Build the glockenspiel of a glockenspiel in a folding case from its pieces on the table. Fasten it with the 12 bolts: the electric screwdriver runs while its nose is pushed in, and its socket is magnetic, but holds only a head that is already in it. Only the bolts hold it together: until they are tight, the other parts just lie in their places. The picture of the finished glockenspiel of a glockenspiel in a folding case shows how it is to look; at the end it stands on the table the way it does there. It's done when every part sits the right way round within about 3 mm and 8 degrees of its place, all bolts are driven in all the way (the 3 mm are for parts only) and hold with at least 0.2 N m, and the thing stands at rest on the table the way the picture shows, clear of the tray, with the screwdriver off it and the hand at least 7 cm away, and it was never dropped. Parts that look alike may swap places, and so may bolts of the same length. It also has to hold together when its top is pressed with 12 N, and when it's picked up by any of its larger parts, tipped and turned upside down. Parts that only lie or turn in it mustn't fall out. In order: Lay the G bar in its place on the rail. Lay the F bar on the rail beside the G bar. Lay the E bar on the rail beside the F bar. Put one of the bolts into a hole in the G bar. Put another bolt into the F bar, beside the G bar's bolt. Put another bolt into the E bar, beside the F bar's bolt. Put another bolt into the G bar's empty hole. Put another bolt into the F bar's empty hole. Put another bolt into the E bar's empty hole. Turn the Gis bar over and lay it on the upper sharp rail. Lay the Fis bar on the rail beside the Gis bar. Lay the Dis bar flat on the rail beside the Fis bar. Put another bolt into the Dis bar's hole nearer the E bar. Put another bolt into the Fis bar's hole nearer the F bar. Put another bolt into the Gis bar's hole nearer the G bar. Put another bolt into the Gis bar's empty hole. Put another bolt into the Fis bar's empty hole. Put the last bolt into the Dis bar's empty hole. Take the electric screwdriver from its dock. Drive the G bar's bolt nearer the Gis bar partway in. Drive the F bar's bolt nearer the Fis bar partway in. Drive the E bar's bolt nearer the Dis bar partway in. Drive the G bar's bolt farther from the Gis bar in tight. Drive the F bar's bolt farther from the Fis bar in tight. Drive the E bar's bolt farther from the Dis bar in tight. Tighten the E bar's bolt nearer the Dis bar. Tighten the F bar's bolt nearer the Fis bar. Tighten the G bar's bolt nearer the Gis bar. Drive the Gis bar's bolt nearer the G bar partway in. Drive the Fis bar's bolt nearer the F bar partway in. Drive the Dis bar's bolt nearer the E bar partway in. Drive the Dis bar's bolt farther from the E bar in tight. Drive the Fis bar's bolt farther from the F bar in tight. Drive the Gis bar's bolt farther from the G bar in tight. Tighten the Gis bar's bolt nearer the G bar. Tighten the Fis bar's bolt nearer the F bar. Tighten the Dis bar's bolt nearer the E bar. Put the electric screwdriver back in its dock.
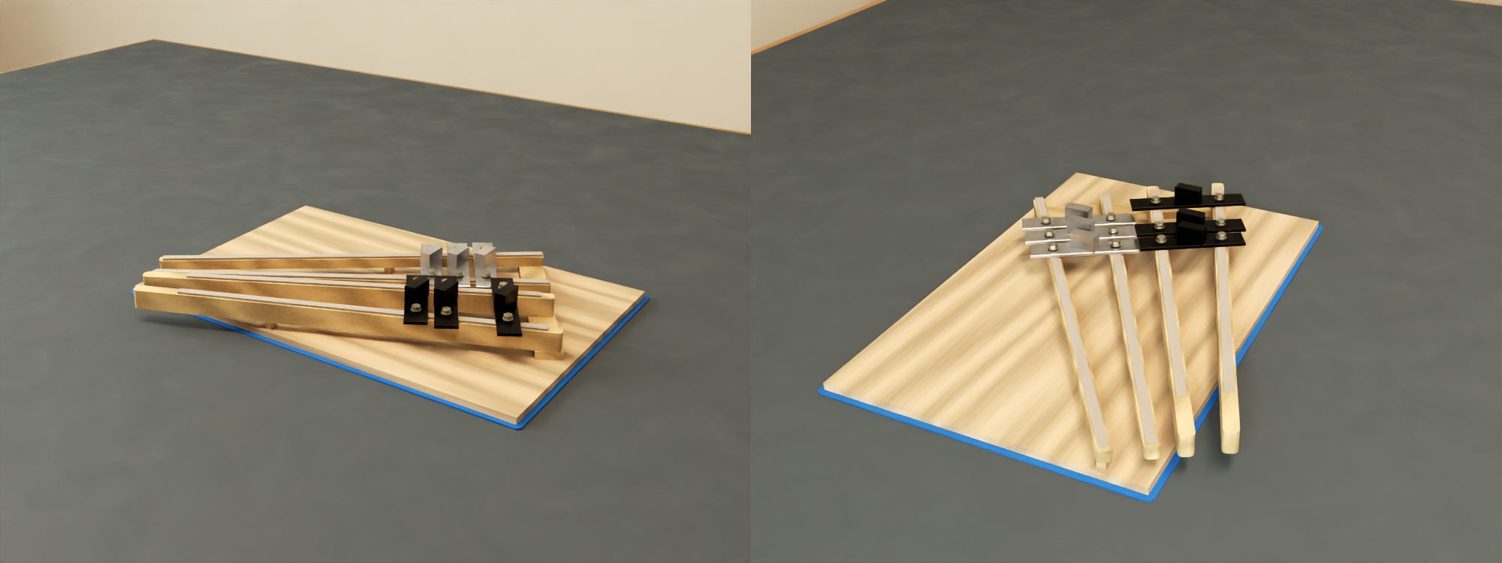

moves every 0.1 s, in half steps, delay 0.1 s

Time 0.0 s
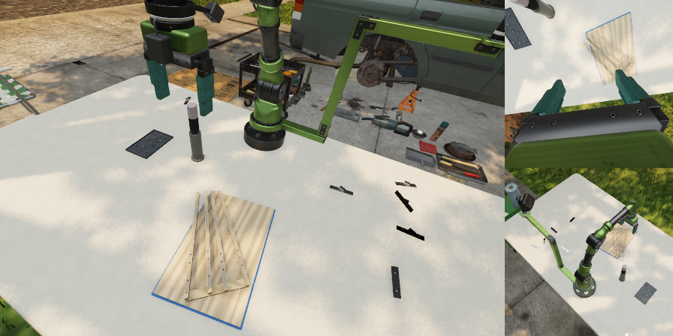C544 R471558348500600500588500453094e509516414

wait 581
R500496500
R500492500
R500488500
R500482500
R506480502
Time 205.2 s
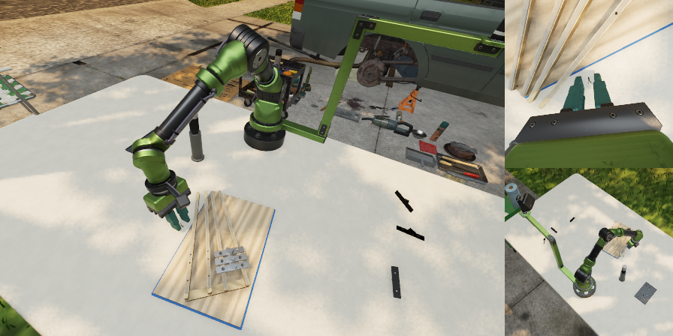C544 R462639332522596486445501417021e500541382

R500492497470498454500
R498494499469498453500
R498496499469500453500
R498496499469500455500
R498494499471498457500
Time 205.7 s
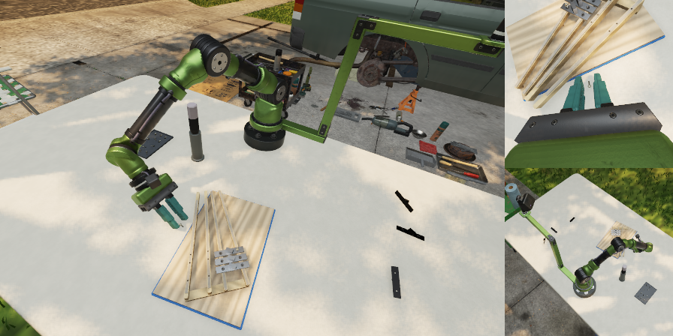C544 R462637332560570462446501416021e478548390

R497496500474498462500
R497498500477500467500
R499498502484500478500
R499498502491500485500
R500500500495500493500
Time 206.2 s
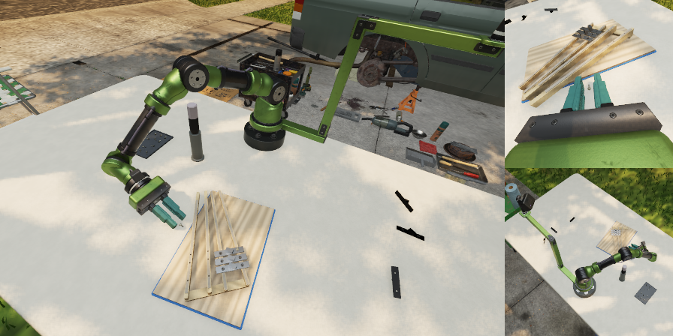C544 R462636332577541452447500415021e465562395

hold
R500500500
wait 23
R500502500
R503504500
R504506501
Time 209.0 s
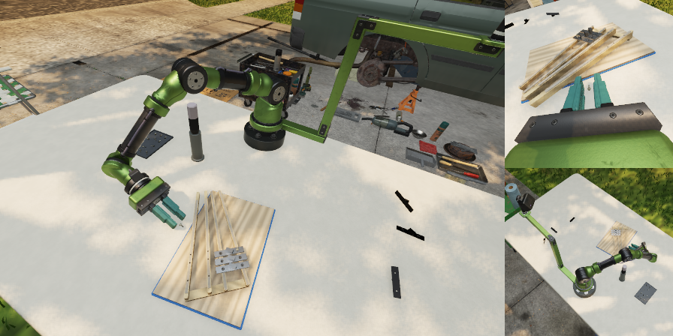C544 R462636332578539451447500415021e464564396

R506510502
R504510501
R502508501
R500506500
hold
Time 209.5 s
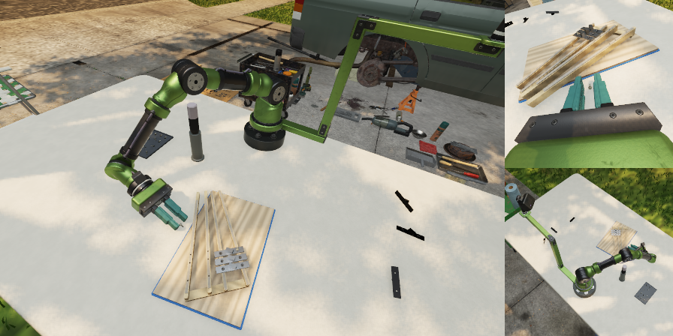C544 R463639332578539451447500415021e464565396

hold
hold
hold
R500502500500500500500
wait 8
R500502500500500500479
hold
hold
hold
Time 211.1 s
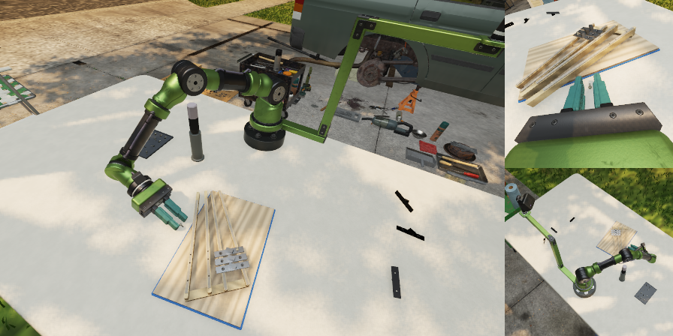C544 R463639332578538451447500415013e463565396

hold
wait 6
Re495500506
hold
hold
hold
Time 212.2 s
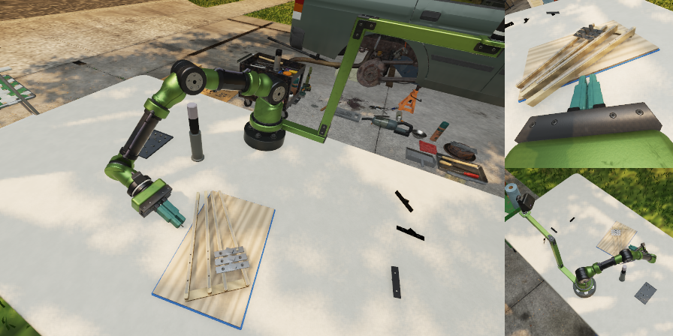C544 R463639332578538451447500415006e463565397

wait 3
R500498500
R500494500
R500488500
R500480500
R504474498502500504500
R511470493504500508500
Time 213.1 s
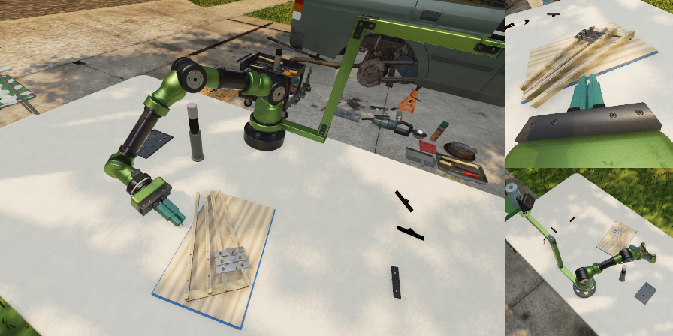C544 R463636332578539451447500415006e463563397

R522468484509498517500
R534466479513498528500
R551466471518496539500
R561468464524496547500
R565472462528494552500
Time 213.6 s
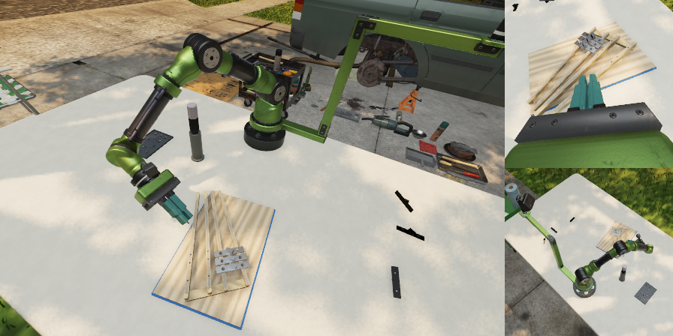C544 R470627327568559457449497414006e476546394

R565478462528494555500
R568488462528494555500
R568496462528492555500
R565504462529492553500
R564512464529494551500
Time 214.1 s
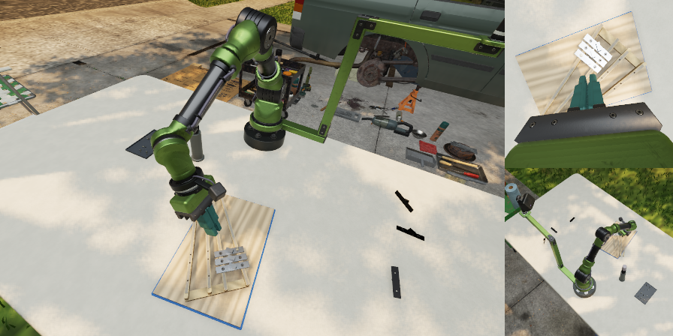C544 R488623317530593481456496410006e507533387

R555520469525494543500
R541522476518494535500
R527522485513496523500
R516520492509498512500
R507516498
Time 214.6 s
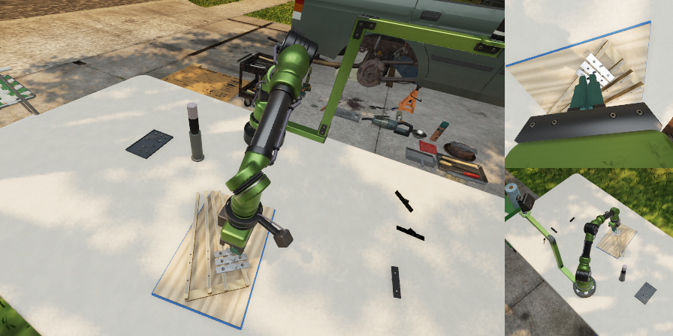C544 R501627310495600501462499407006e527541377

R504510498
hold
hold
hold
hold
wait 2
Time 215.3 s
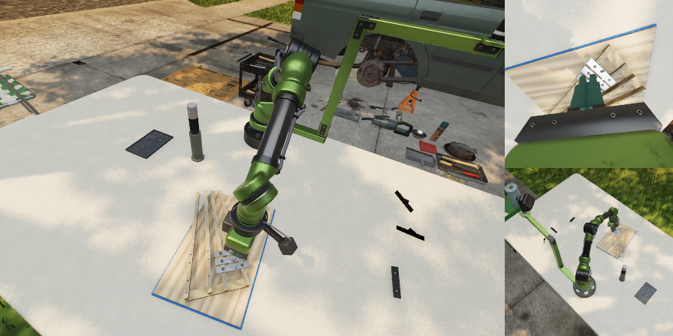C544 R502630309493600503463500407006e528543376

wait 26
R501502498
R507504498
R511506496
R511508496
R508510496
R507512498
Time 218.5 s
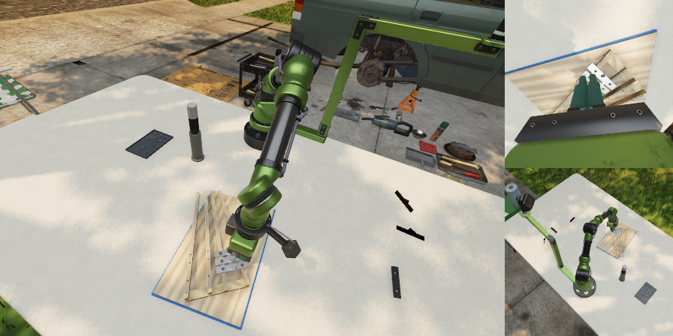C544 R504631308493600503463500407006e528544375

R504512498
R503510500
R500508500
R500506500
R500504500
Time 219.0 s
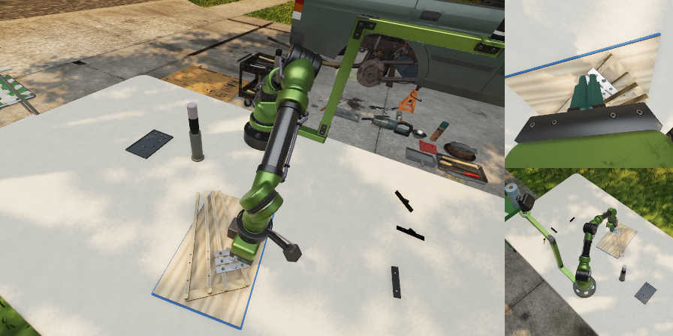C544 R505634308493600503463500407006e529545375

R500504500
R500504500
hold
hold
hold
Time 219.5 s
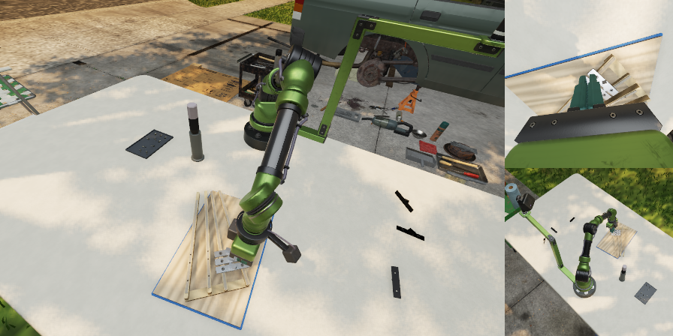C544 R505635308493600503463500407006e529546374

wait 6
R500502500
R499504502
R499504502
R500504500
hold
R500502500
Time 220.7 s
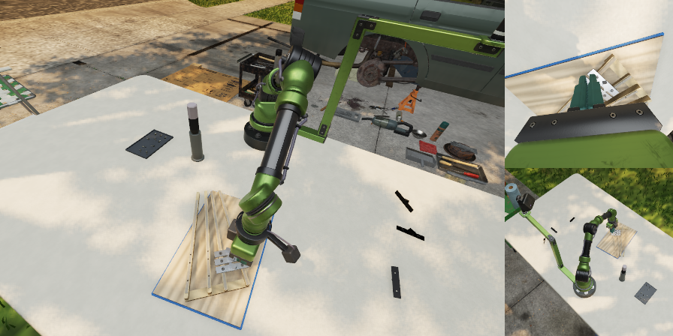C544 R505636308493600503463500407006e529546374

R500502500
hold
hold
hold
hold
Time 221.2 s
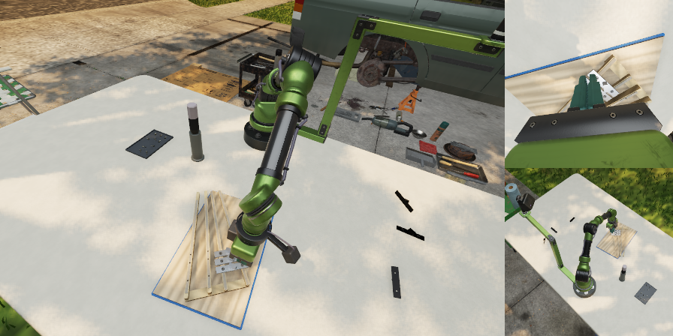C544 R505636308493600503463500407006e529546374

hold
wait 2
R500500500499500502514
R500500500499500502504
hold
hold
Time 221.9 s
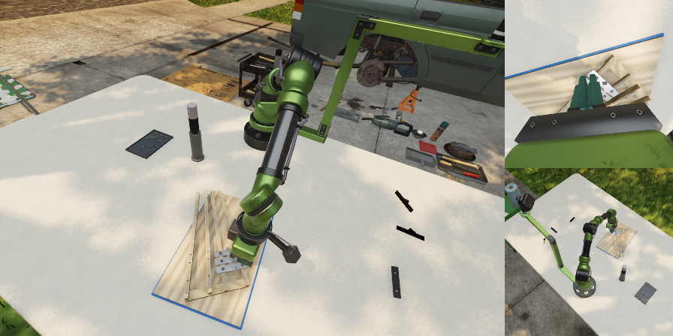C544 R505636308492600503463500407010e529546374

hold
R500500500
hold
hold
hold
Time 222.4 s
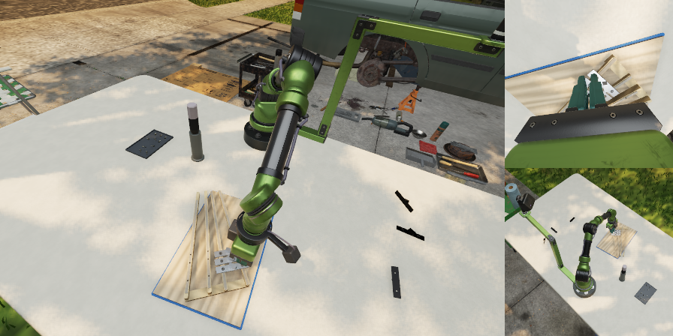C544 R505636308492600503463500407010e529546374

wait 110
R500498500
R500496500
R500490500
R500484500
R499478502
